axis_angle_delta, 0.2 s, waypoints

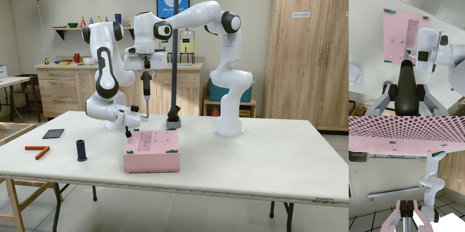R 484 -49 202, -33 91 -26, -94 -34 0, 2. L 479 -40 406, 2 1 -100, 35 -94 0, 32. Camera 1748 316 617, -94 -17 -29, -17 99 -1

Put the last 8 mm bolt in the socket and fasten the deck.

right position: 0.1 0.0 0.7; rotation: 0.96 -0.11 0.24 0.3; gripper: 0.0
left position: 0.0 0.0 -0.3; rotation: 0.95 -0.23 -0.20 0.1; gripper: 0.0
